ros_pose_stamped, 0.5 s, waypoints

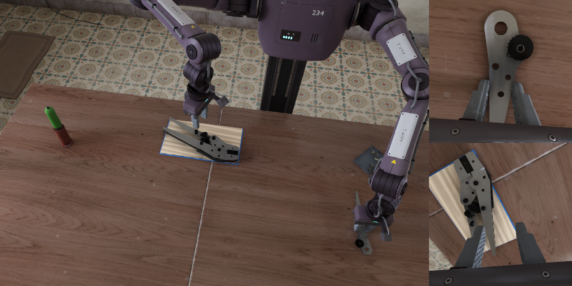R 420 -294 259, 0 0 -100, 92 -39 0, 38. L 605 287 12, 0 1 -100, 5 -100 -1, 28. Base. Camera 1149 -153 1170, -58 -7 -81, -14 99 1
right_pose: {position: {x: 0.4205, y: -0.2940, z: 0.2587}, orientation: {x: -0.834, y: -0.552, z: 0.001, w: 0.001}}
right_gripper: {position: 0.0380}
left_pose: {position: {x: 0.6053, y: 0.2874, z: 0.0122}, orientation: {x: -1.000, y: -0.026, z: -0.001, w: 0.003}}
left_gripper: {position: 0.0284}
base: {forward: 0.0000, left: 0.0000, turn_left: 0.000}

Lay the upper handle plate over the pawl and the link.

right_pose: {position: {x: 0.4209, y: -0.2935, z: 0.2588}, orientation: {x: -0.834, y: -0.552, z: 0.001, w: 0.001}}
left_pose: {position: {x: 0.6052, y: 0.2868, z: 0.0231}, orientation: {x: -1.000, y: -0.026, z: -0.001, w: 0.001}}
left_gripper: {position: 0.0003}
base: {forward: 0.0000, left: -0.0001, turn_left: 0.000}
